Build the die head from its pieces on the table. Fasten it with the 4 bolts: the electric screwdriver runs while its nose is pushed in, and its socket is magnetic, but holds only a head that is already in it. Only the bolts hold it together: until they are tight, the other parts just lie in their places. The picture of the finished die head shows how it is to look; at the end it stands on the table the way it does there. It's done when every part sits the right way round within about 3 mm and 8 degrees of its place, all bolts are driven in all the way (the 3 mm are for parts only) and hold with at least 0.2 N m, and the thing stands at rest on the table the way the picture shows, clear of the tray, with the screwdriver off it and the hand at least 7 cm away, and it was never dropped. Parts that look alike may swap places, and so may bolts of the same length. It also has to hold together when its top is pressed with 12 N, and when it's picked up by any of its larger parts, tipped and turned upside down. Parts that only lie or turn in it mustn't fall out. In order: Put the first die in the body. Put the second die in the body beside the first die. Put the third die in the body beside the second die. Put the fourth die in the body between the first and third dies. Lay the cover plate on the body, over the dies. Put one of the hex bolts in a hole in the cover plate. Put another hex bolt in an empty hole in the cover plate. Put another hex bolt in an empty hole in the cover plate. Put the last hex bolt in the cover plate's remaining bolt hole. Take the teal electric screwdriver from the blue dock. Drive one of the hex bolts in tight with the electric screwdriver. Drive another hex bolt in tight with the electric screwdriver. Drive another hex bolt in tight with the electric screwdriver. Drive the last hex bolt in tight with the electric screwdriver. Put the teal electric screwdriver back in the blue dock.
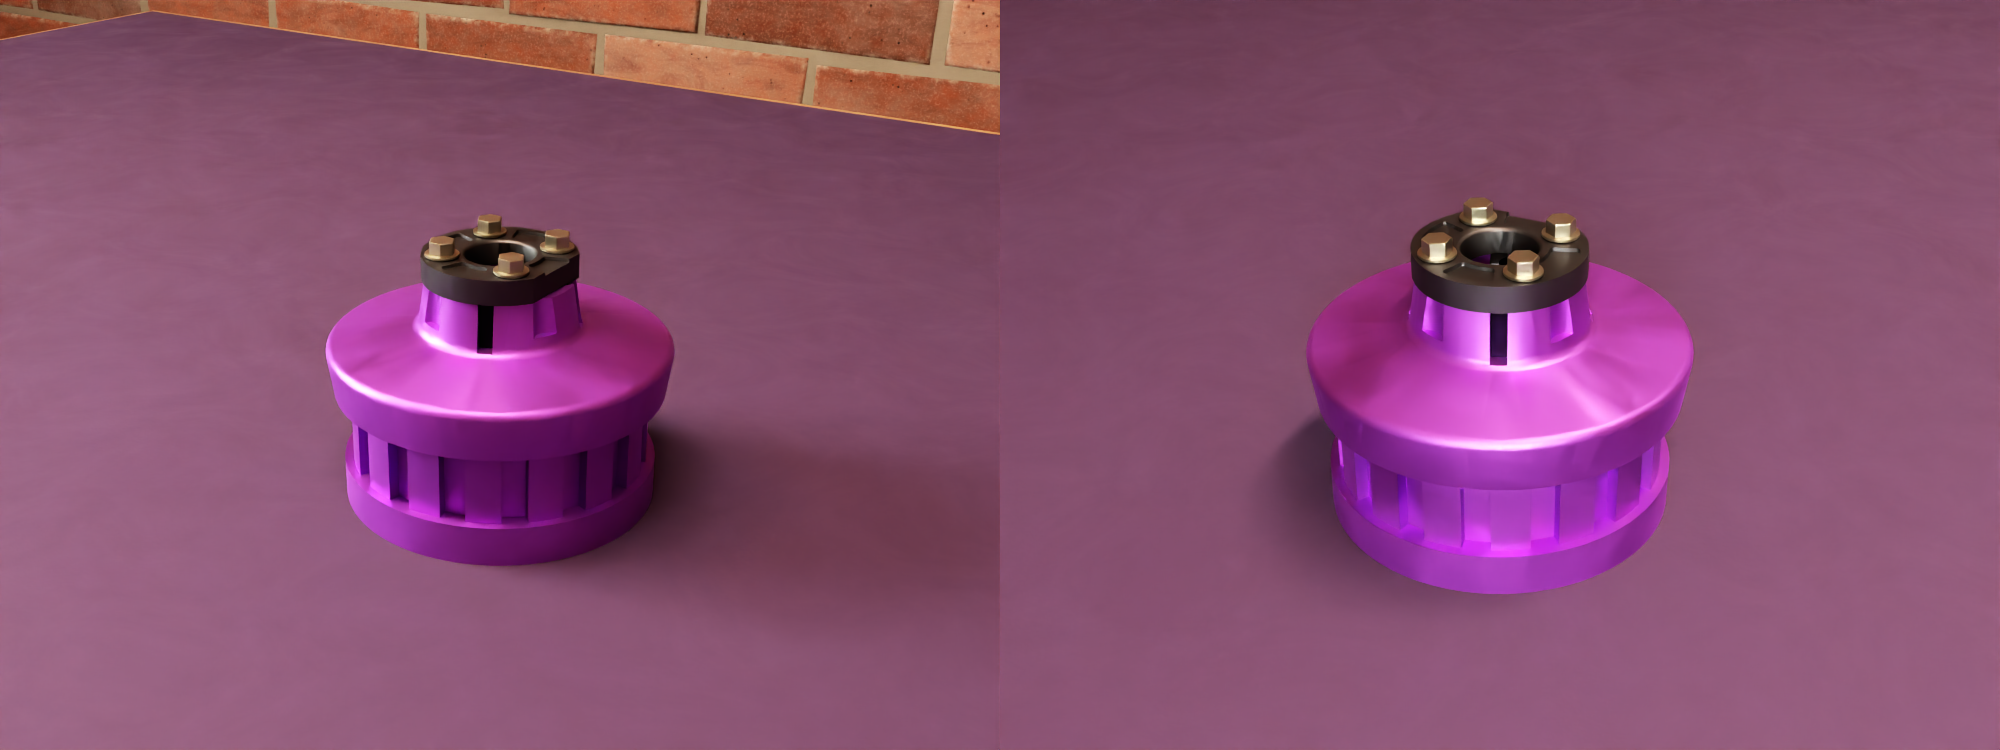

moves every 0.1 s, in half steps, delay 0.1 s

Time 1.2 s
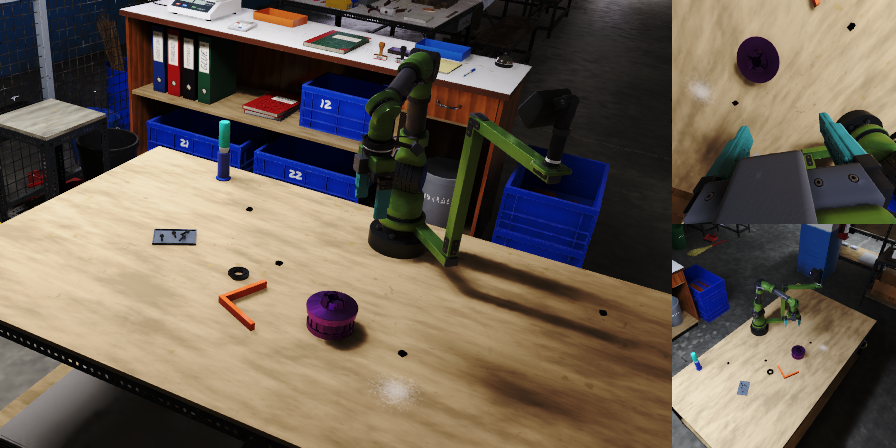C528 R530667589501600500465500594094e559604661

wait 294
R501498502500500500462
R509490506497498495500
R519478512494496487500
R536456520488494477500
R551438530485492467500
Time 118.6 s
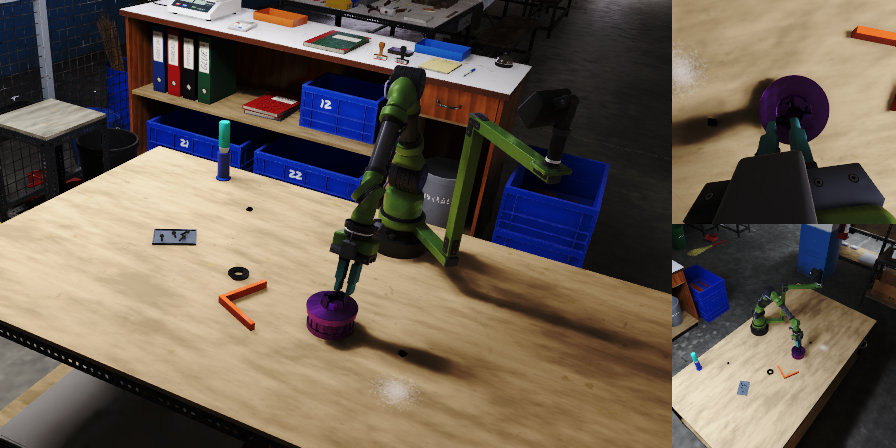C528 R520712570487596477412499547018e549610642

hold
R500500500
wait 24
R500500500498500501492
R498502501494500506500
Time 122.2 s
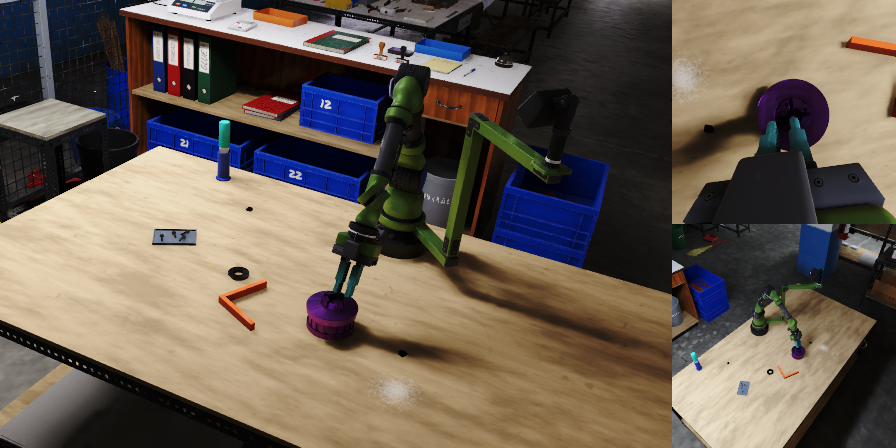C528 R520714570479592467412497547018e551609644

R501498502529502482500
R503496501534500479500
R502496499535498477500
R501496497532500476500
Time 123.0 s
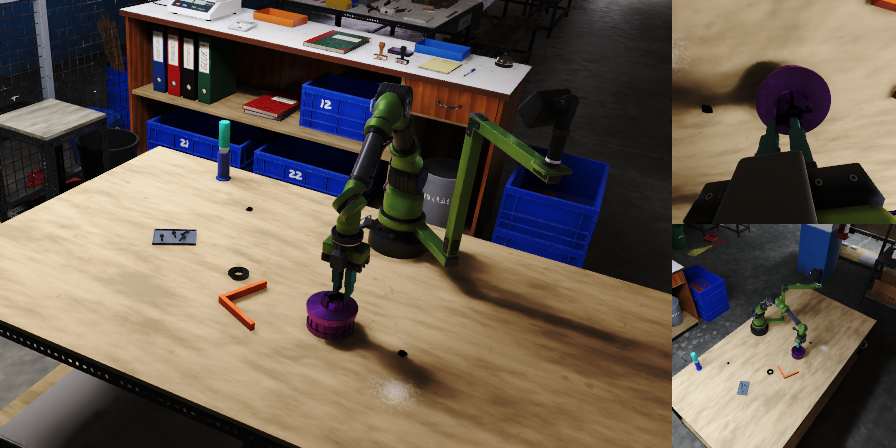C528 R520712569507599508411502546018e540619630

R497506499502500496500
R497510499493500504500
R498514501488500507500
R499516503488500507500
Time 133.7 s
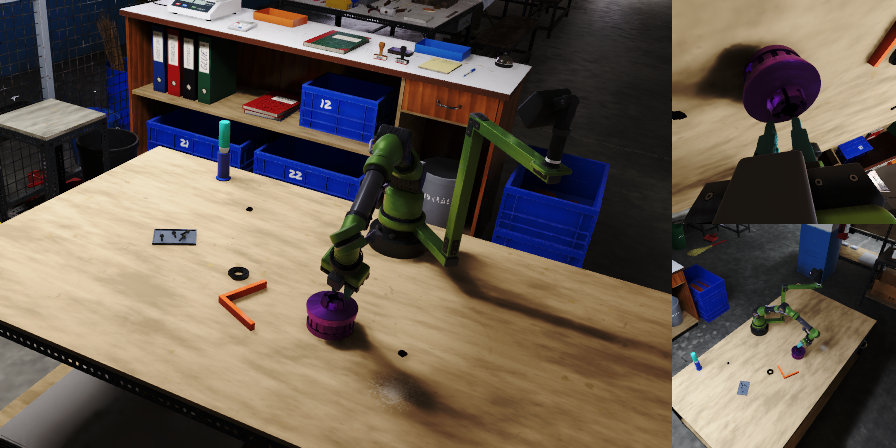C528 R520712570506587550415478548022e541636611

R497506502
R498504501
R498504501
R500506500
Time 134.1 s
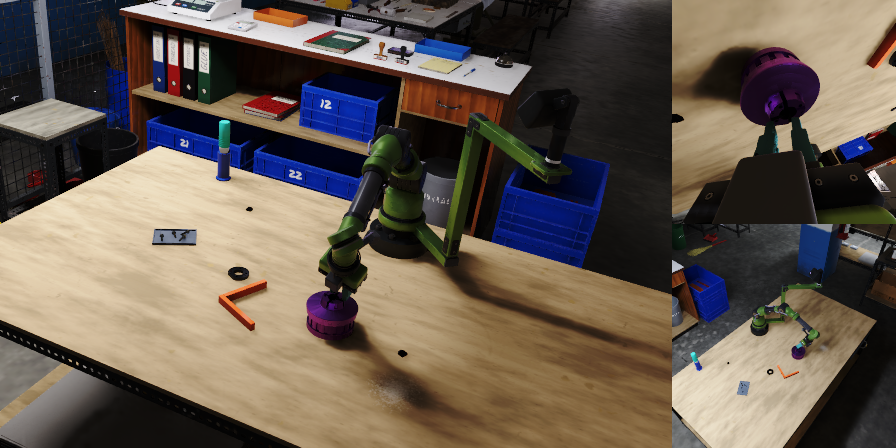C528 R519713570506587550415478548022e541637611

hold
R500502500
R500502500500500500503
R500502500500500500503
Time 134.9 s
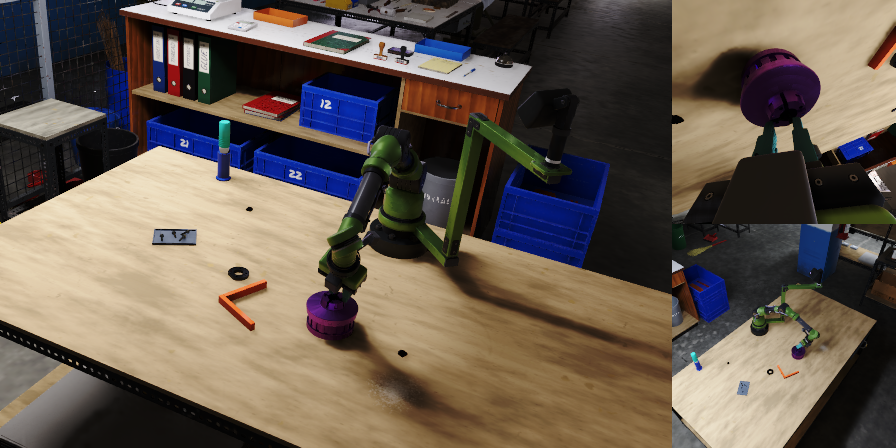C528 R519713570506587550415478548025e541637610

hold
R501496502
R501490502501500502507
R505490497
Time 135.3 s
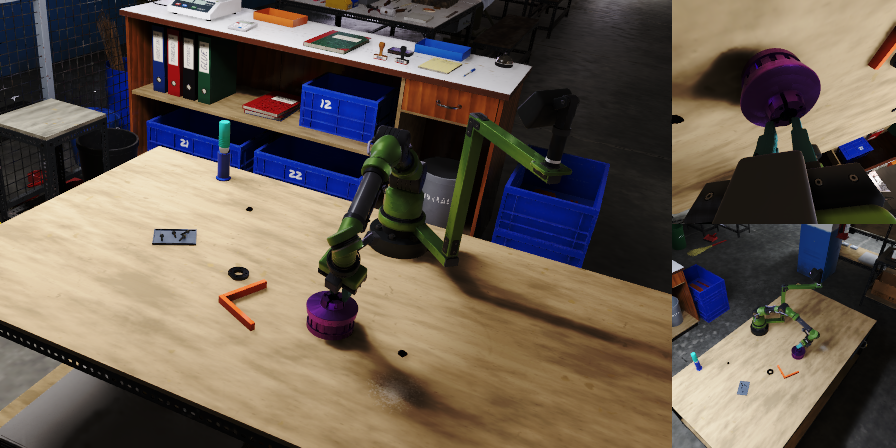C528 R519713570506587550415478548021e541637611

R508494493
R507498496
hold
hold
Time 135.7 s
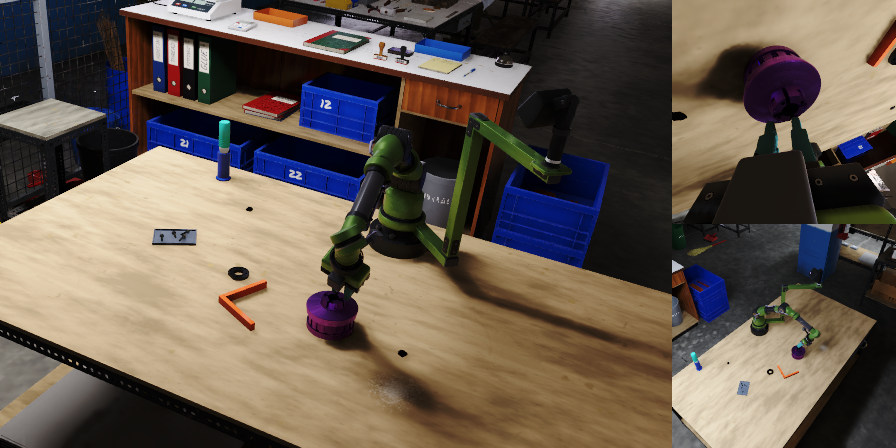C528 R520712569505586550415477548022e541637610

hold
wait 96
R500496500
R502492499497502499500
R509486495496502500500
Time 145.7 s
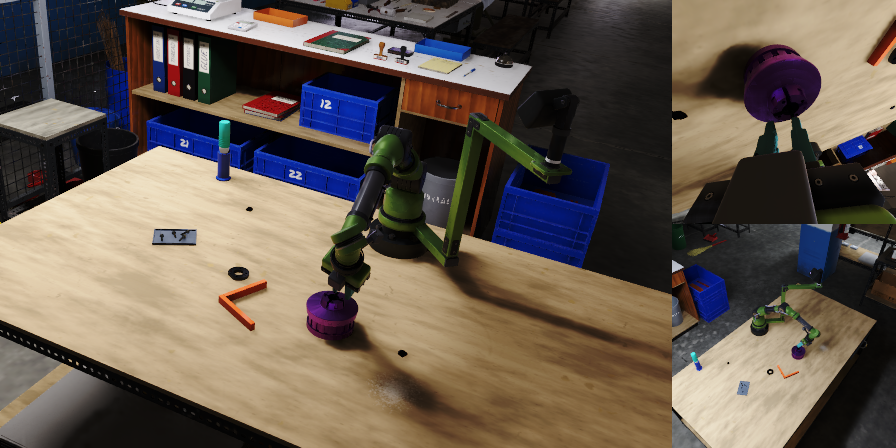C528 R520711569505587550415478548022e542637610

R525484487492504502500
R545486478484508505522
R563496469475514506500
R574508464471516506500
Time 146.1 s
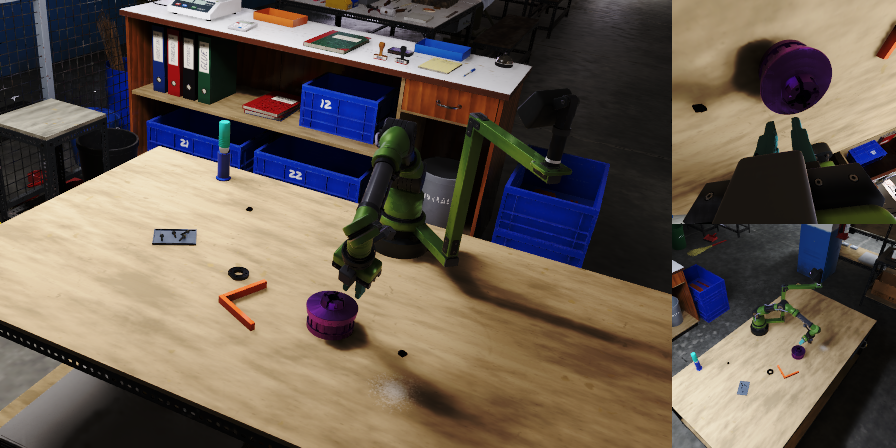C528 R527708566505591541418480554022e544633613

R578518460469516507500e522472522
R577528458469516507500e510480517
R575538462471516506500
R568546466473514505500e508494505
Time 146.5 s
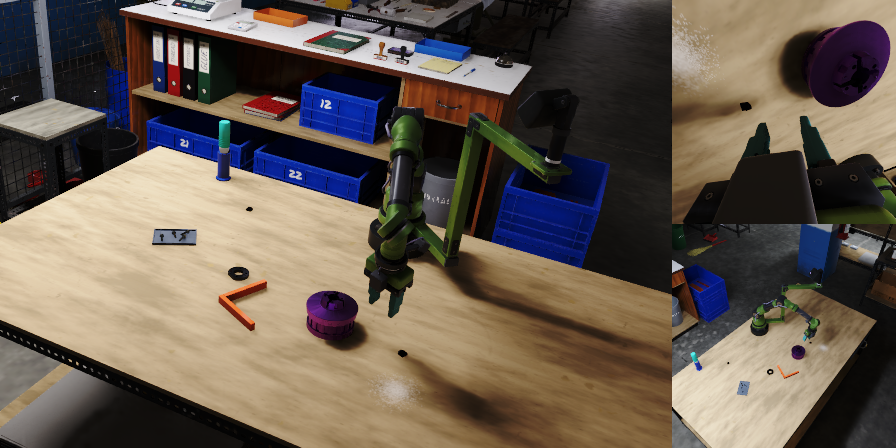C528 R546715556504599517428491568044e550626617

R559552469475512506500
R546554475480510505500e499510491
R532550483488506503500
R517540490493504500500
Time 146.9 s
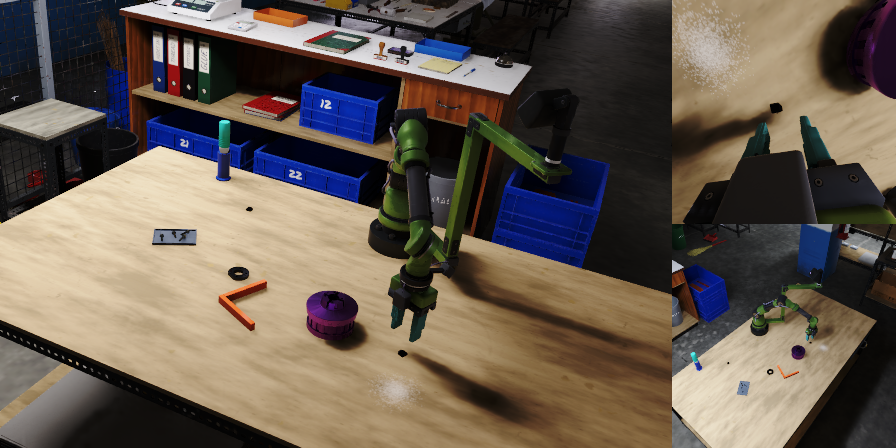C528 R556725551501600503433498574044e550627616

R510526497496502500500
R503516501
hold
hold
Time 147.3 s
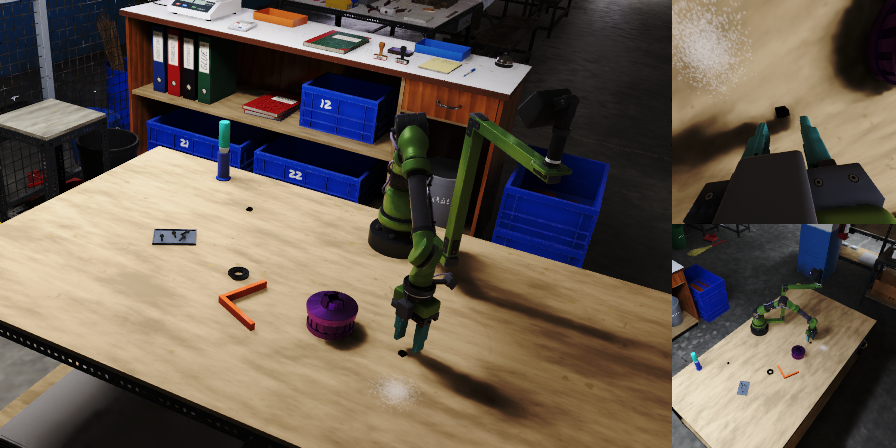C528 R558730551500600501434500575044e551629614

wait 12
R500502500500500500497
R500506500
R500512500
R500520500
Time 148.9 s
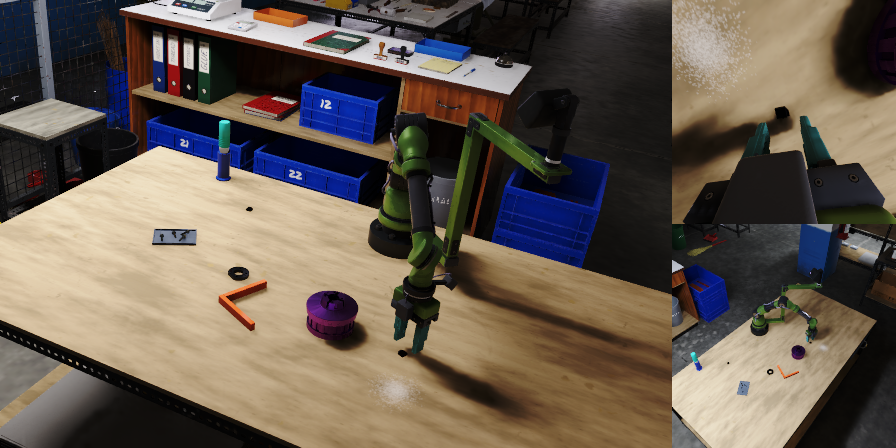C528 R558731550500600501434500575044e551629614

R500522500
R500518500
R500512500500500500497
R500506500
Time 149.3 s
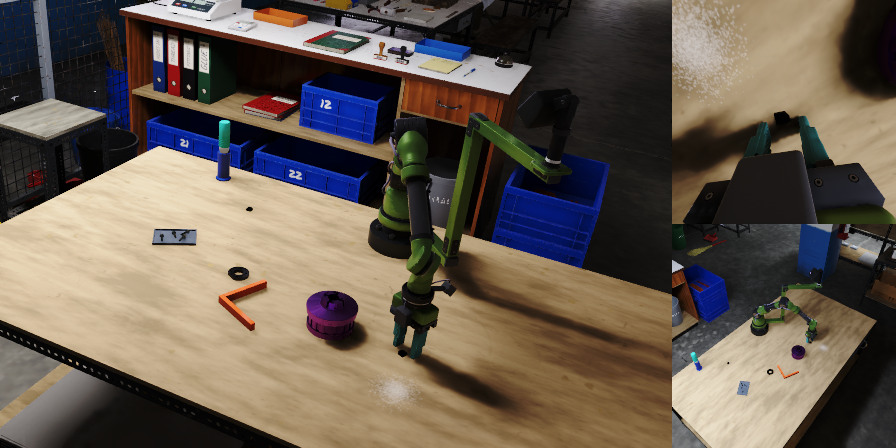C528 R558735551500600501434500575038e551631612

R500502500500500500497
hold
R500502500500500500497
hold
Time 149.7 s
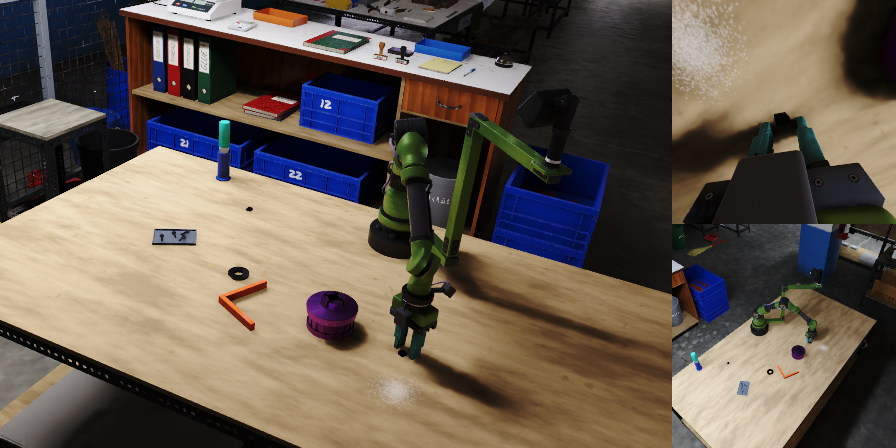C528 R558735550500600501434500575035e551631612

R500502500500500500497
hold
R498502501500500500497
hold
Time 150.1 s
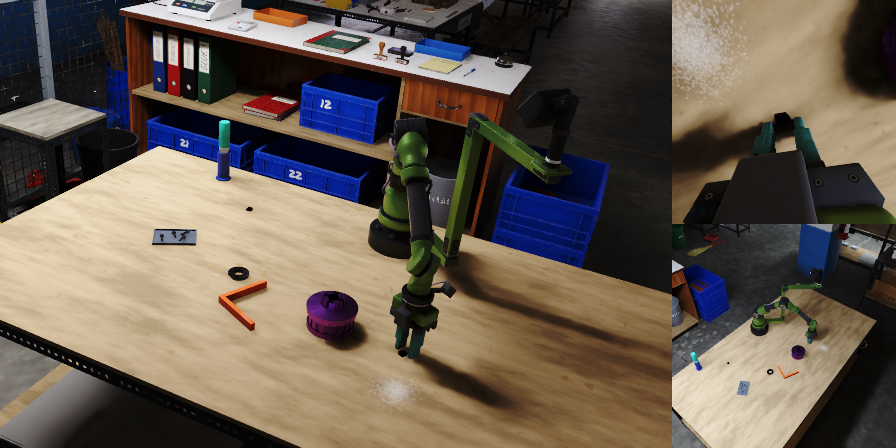C528 R558735550500600500434500575026e550631612

R500502500502500499497
hold
R500502500500500500497
hold
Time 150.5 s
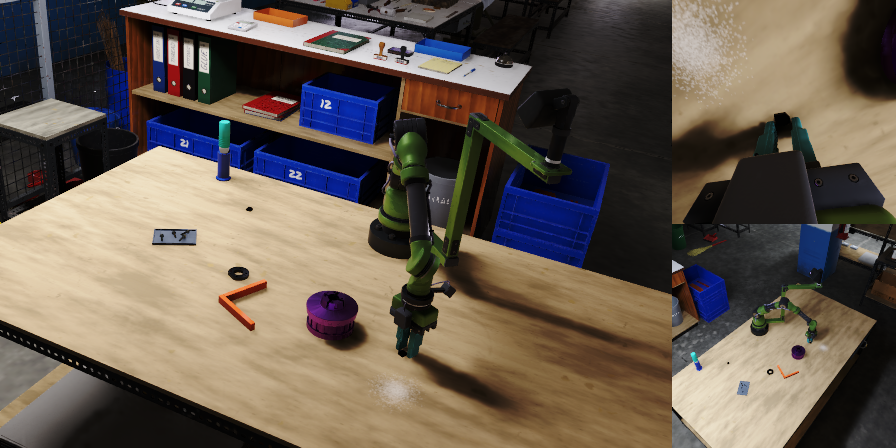C528 R558735550501600501433500575022e550632612

R498502501500500500497
hold
R498502501500500500497
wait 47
R500496500
R500488500
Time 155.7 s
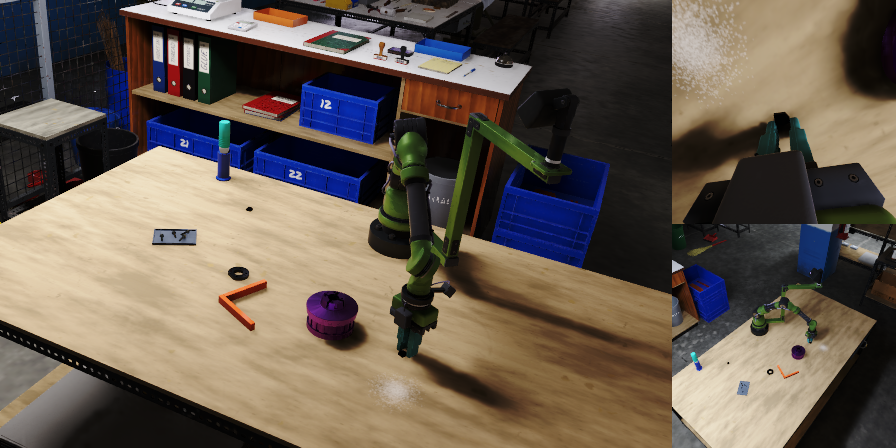C528 R558735550501600501433500575018e550631612

R496470500501506497500
R486450504501512495500
R476434510503522489500
R467422515503534482500
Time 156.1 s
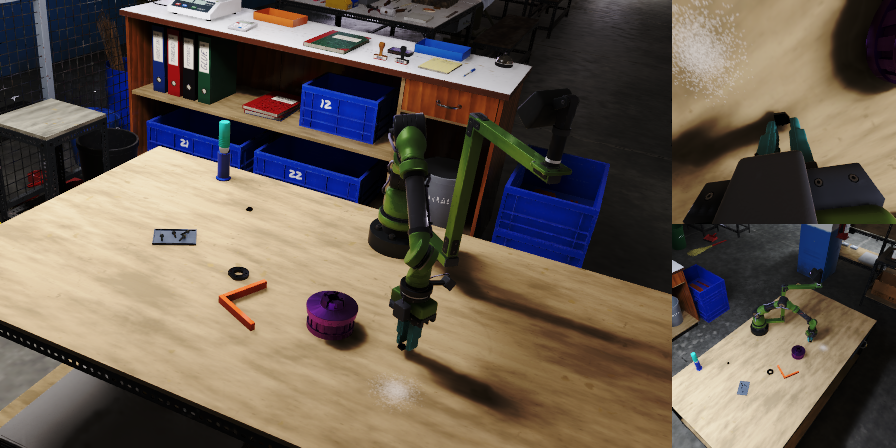C528 R557729551503600501437501578018e549629615

R460420519502544476500e460468550
R455426522502550473500
R452438522504554472500
R451452520505554469500
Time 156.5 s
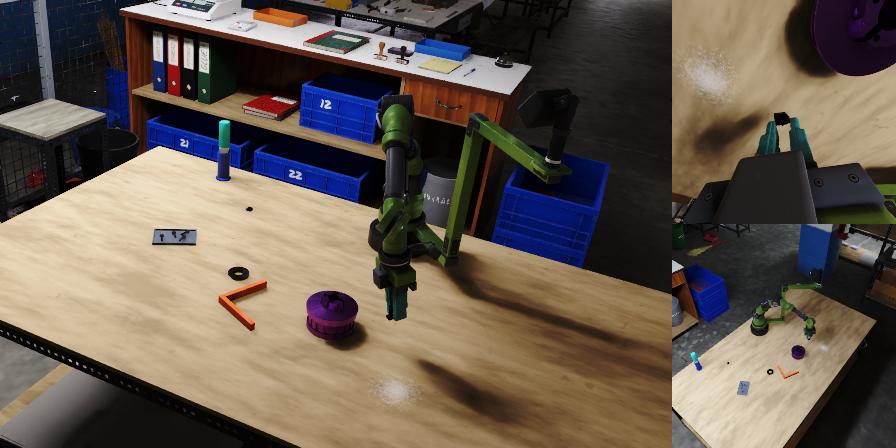C528 R547710555522597498470509595018e541620628

R450468518505554469500
R451482516503556470500
R453500515503556470500
R449516517504554472500
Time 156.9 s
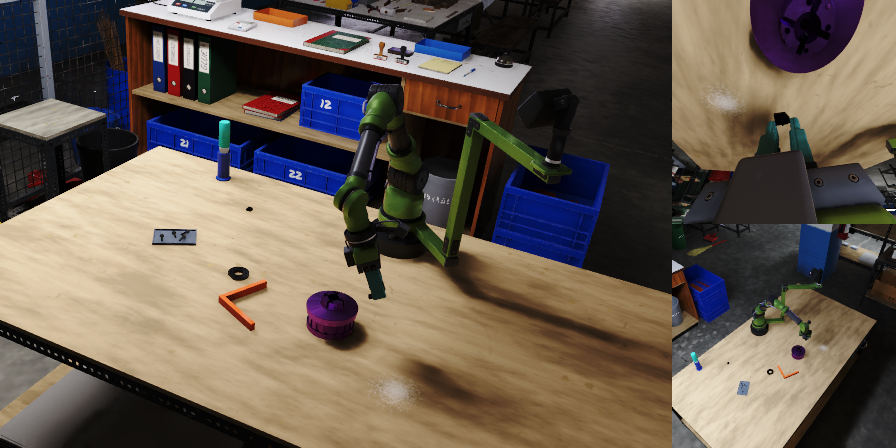C528 R538704559539591489509508599018e536619633

R454530514503548475500
R466538509502538480500
R478540506502524487500
R488538503500512493500
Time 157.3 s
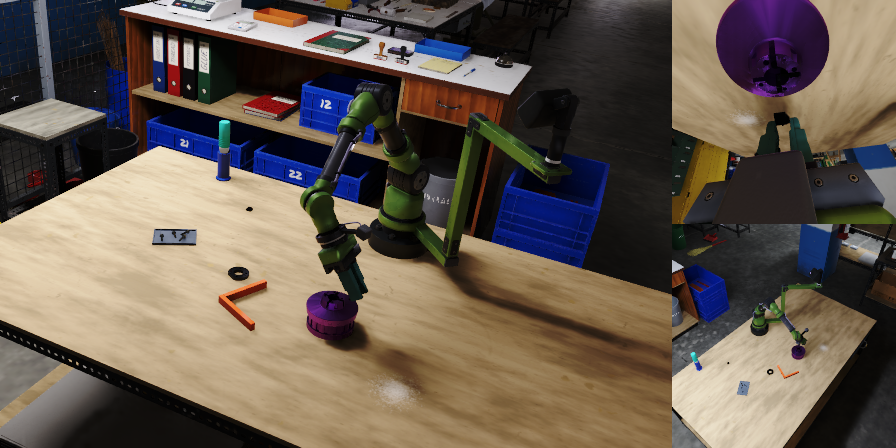C528 R528710561550583475544501590018e528621636

R494528501500504500500
R495516503503500505500
R493506504507500512500
R491498505512500521500
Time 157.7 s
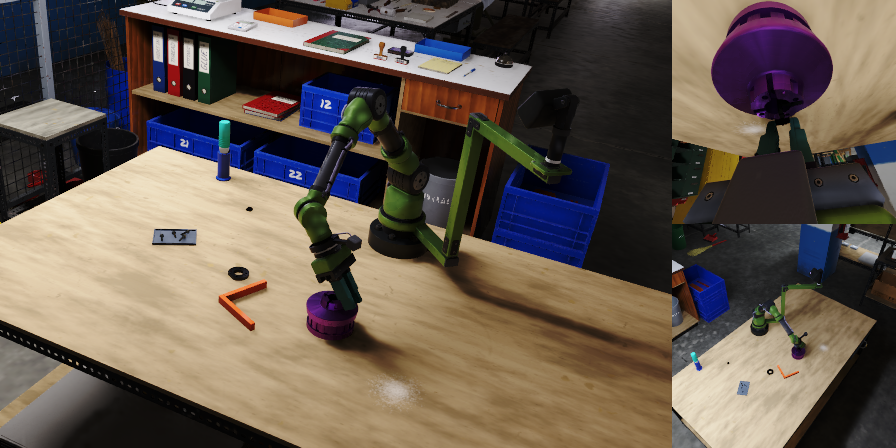C528 R526716562550582473549499587018e526623634

R492492507516500530500
R488492507520500537500
R486492508520500537500
R490492506517500532500
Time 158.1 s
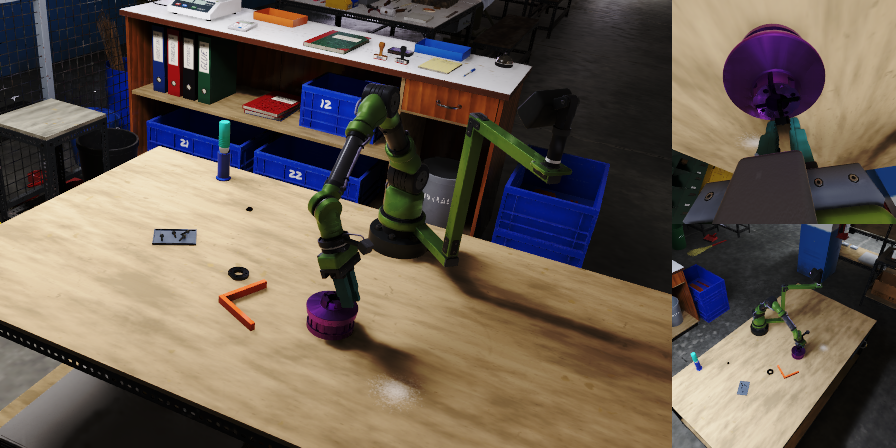C528 R525715563531594483549499587019e535619633

R495492503513500522500
R498488501509500515500
R495486499507500515500
R490486499510500517500
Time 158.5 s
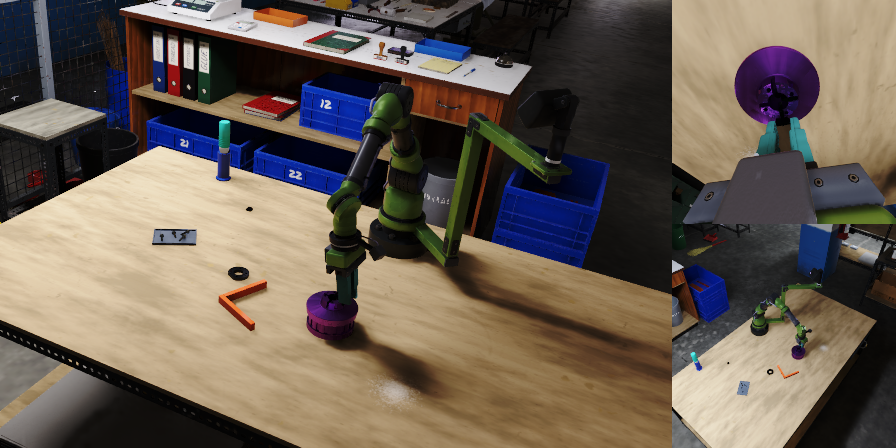C528 R523713564513599494549499587018e542618631

R481490500517498527500
R474496499523496538500
R473500498523496538500
R477502497519498531500
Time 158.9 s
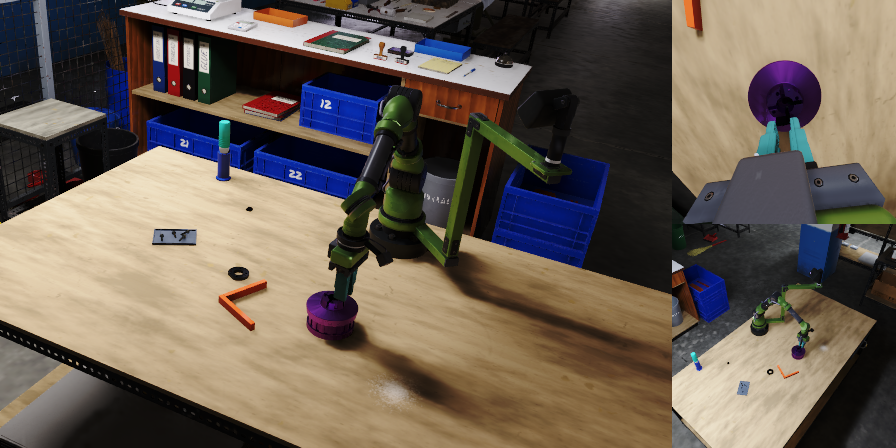C528 R519711564493600506548499588018e547619627

R485502498511498519500e504512484
R495504499505498509500
hold
hold
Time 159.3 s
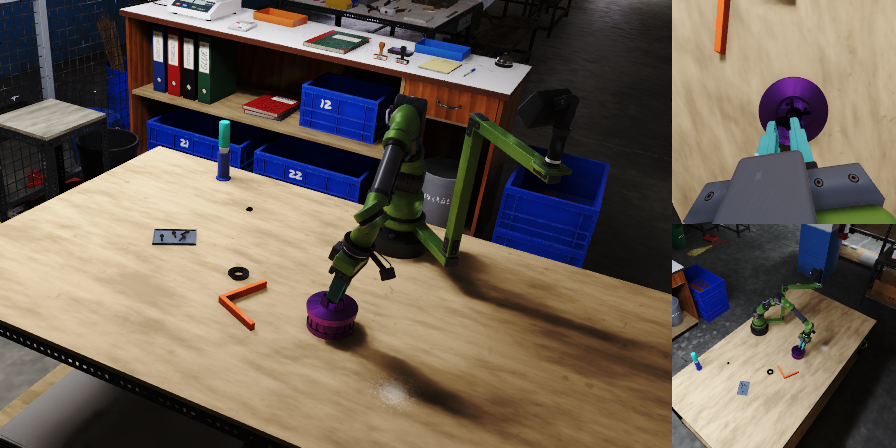C528 R515711564477596515547498588018e549622622

hold
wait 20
R500500500500500500492
R500504500504502507500e497506495
R500510500510502517500
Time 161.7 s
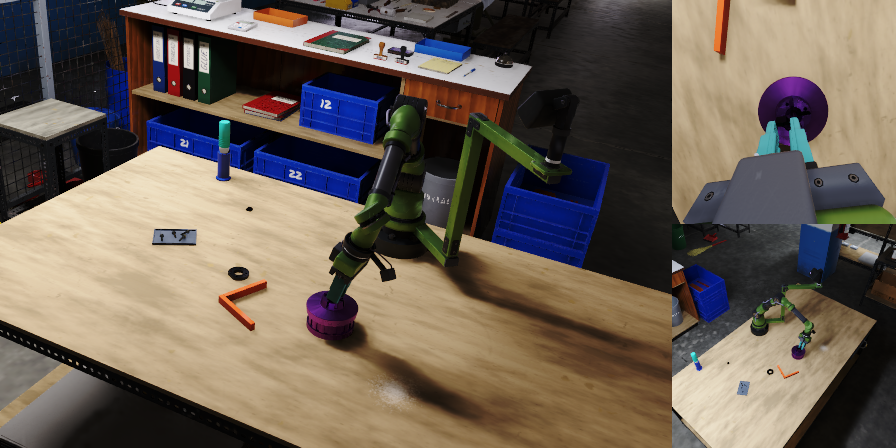C528 R515712564476596515547498588018e549622622

R502510499509502515500e501512486
R502506499
R500504500
R502504499
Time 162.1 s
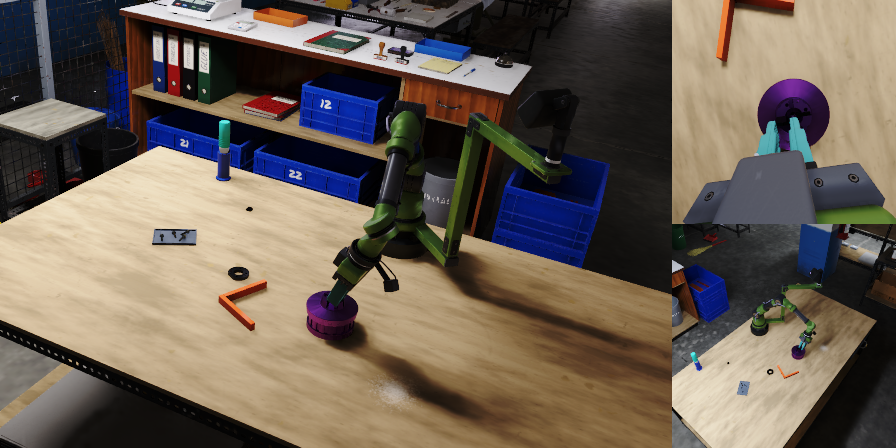C528 R515714564469593520549497587018e549624620

R503502498494500490500
R502500499484500474500
R500498500479500466500
R500498500477500465500
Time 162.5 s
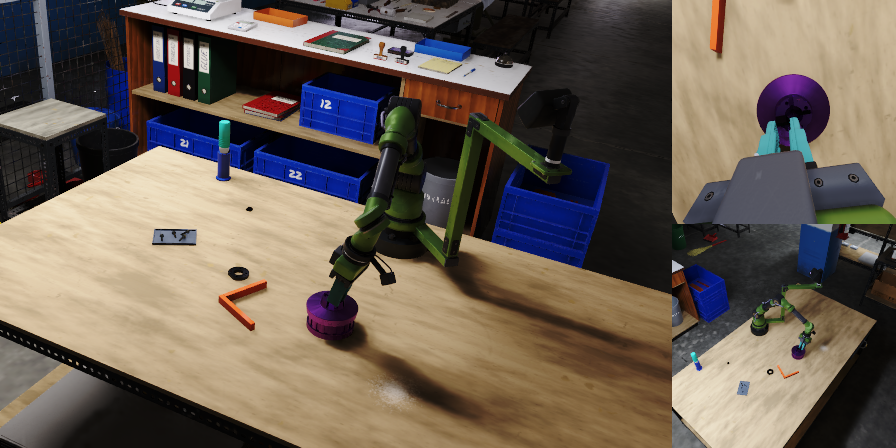C528 R516714564481597513548498588018e546623622

R500498500478498467500
R499498503480498470500
R498498504481500472500
R498500504482500474500
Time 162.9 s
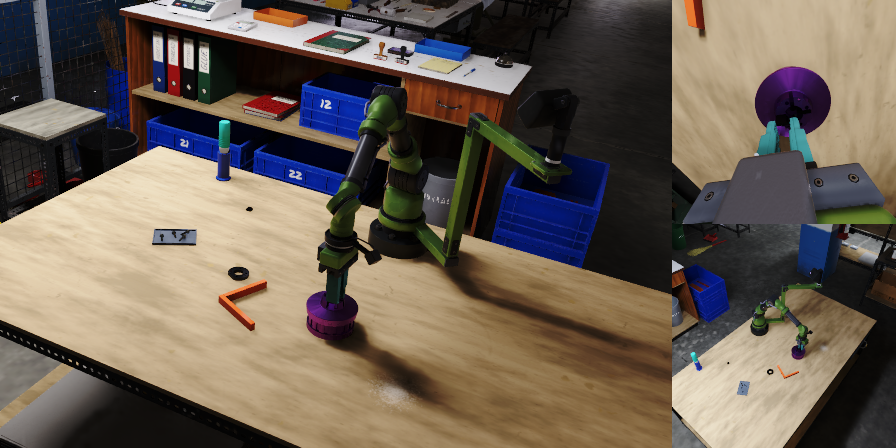C528 R516713564505600496547501588018e538620630

R495502503487498482500
R495504503493498492500
R497506502499500503500
R497506502506502510500
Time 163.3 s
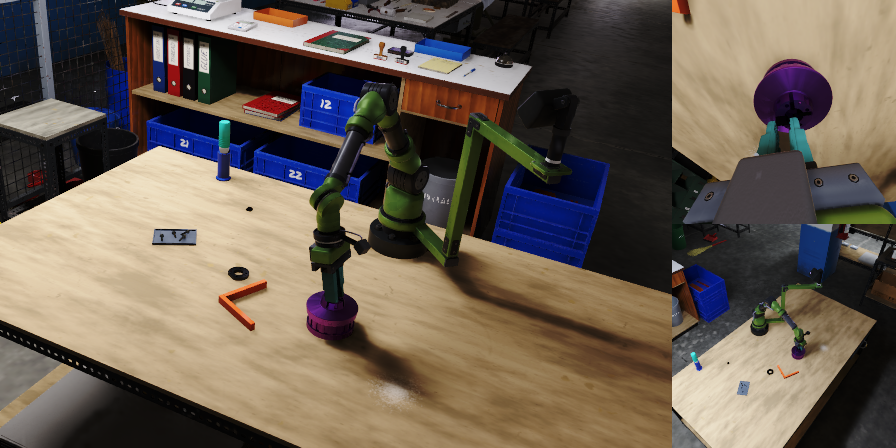C528 R515713564517598487547504588018e532619634

R498508501508502514500
R498508501507500512500
R498506501504500507500
hold
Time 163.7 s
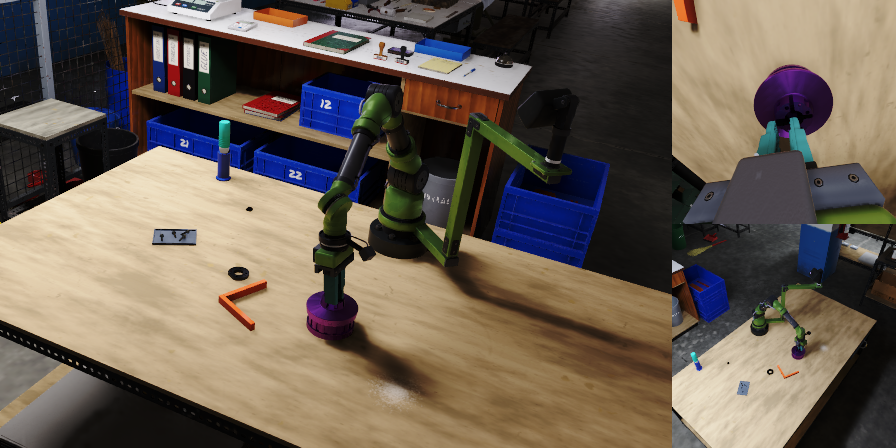C528 R515715564509599492547503588018e535619632

hold
hold
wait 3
R498500501503500501507
R499500498513500499500
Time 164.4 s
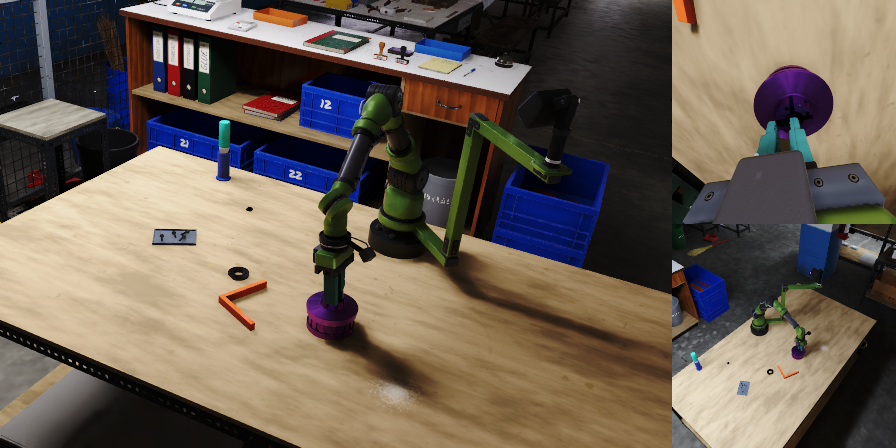C528 R515715564509599492547503588018e535619632

R498500497525500494500
R499498494529500490500
R499496494527500483500
R500498496526500482500
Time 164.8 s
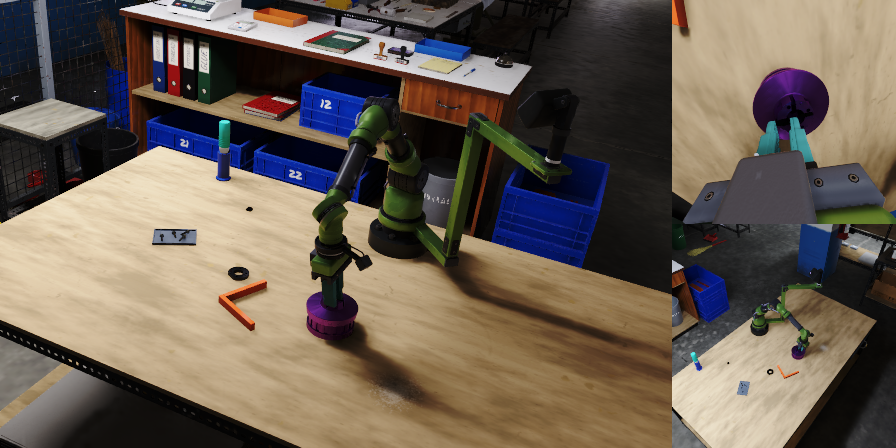C528 R515715563514598510547485587018e534625625

R501502497526500484500
R501506497515500491500
R502508499
R503506501
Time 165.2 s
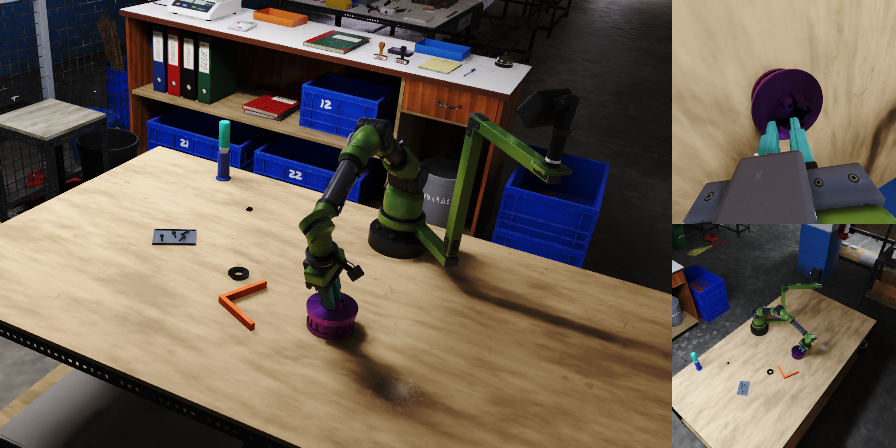C528 R514715563523594524545468584018e530635617

R503504501
R502502499
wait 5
R502500499500500500514
R502500499500500500504
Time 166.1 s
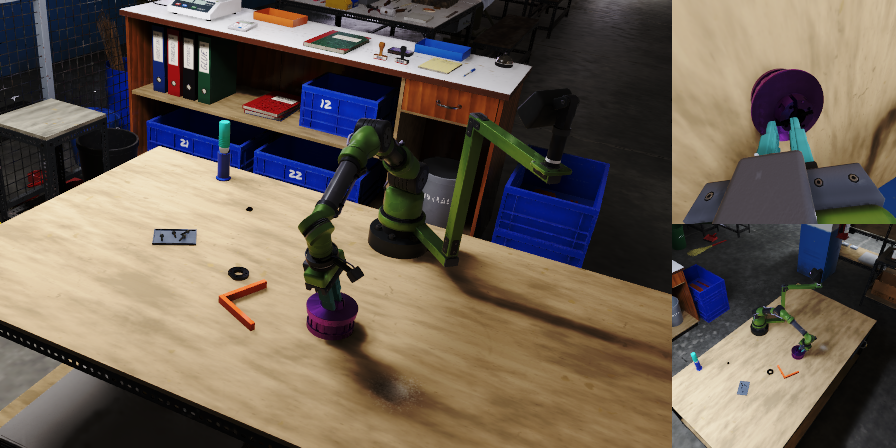C528 R514716563523594524545468584018e530635617

hold
R500496500
R498492501498502497492
R501488502489506490500
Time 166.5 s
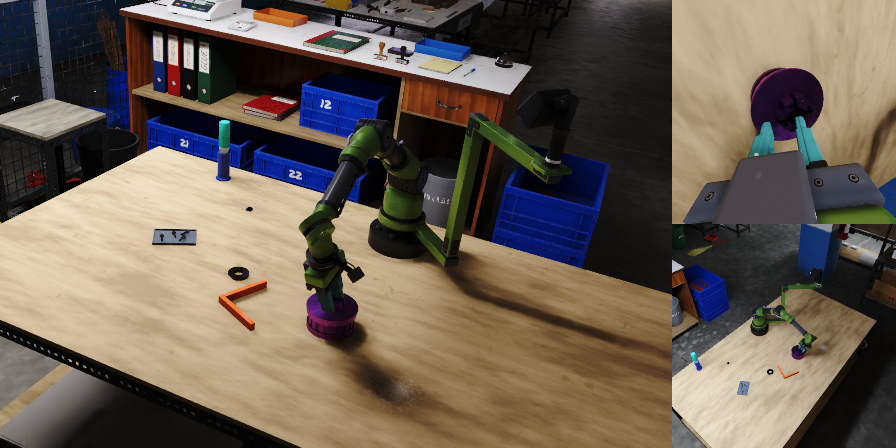C528 R515715563524594524544468584032e530635617

R502488503482508483500
R505492504478510476500e465484542
R505494504476512472500
R504496502477512474500
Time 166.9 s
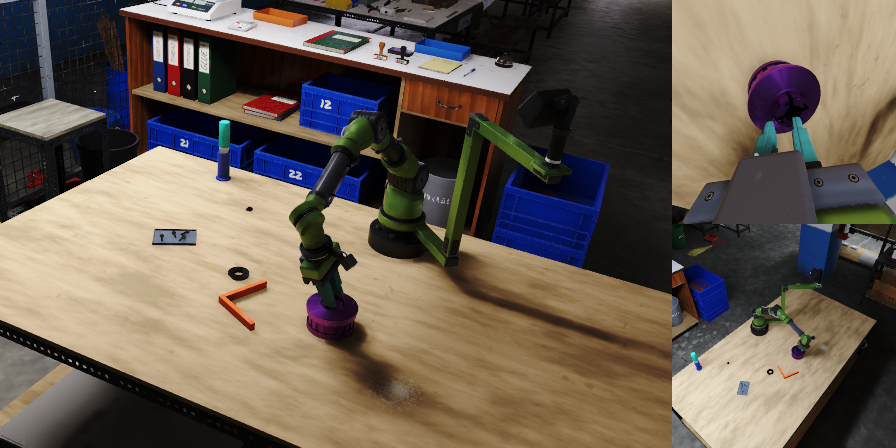C528 R515713563536593511546472584024e525632623

R504498500480510479500
R503498501488506488500
R501500502495502496503
R500500500
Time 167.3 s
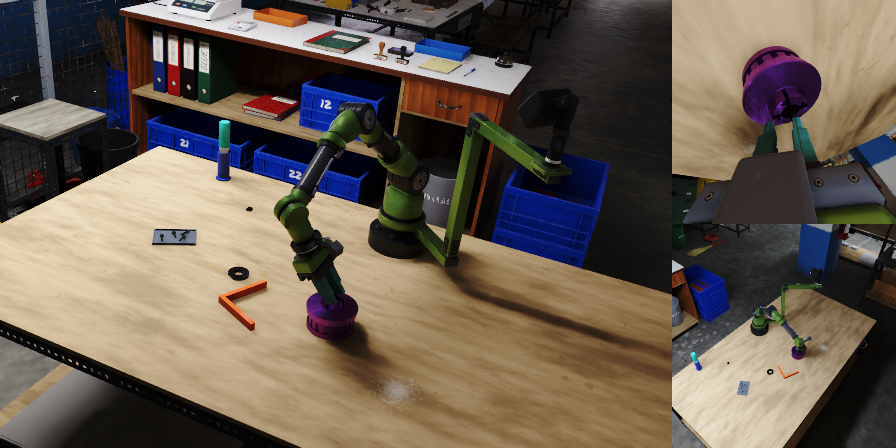C528 R516713564550587496548477585024e520631629

hold
hold
R500500500500500500497
hold
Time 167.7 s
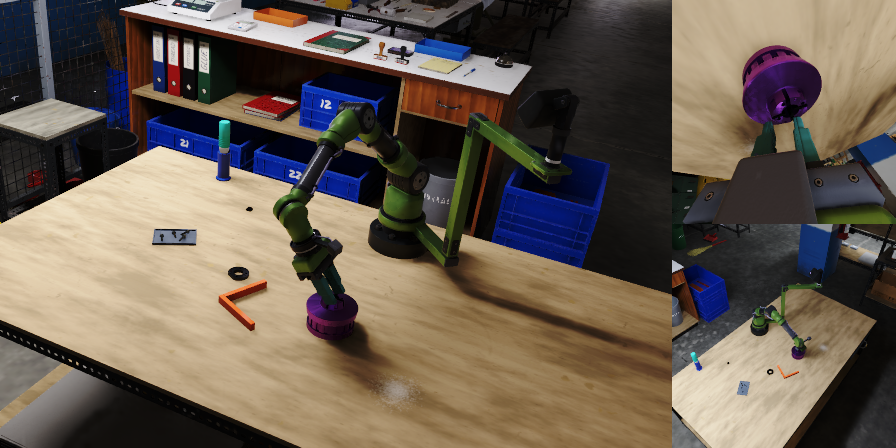C528 R516713564550586495548477585027e520631630

hold
hold
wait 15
R501502502
hold
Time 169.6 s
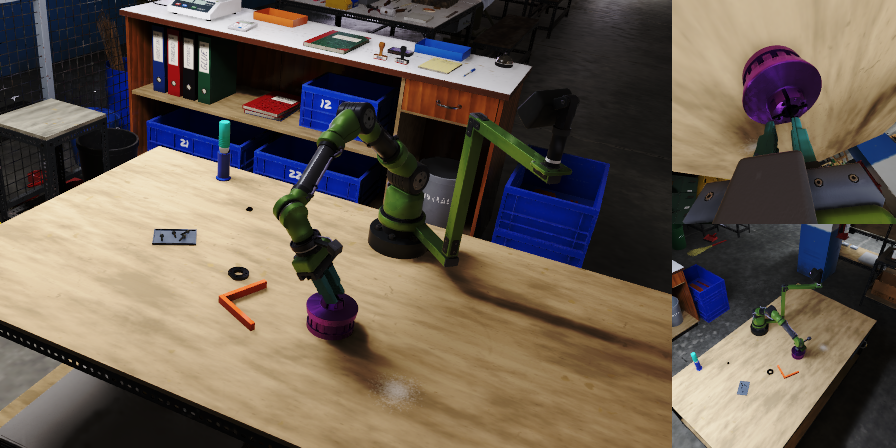C528 R516713564550586495548477585022e520631630

R499504503
R499508503
R500508500502502499500
hold
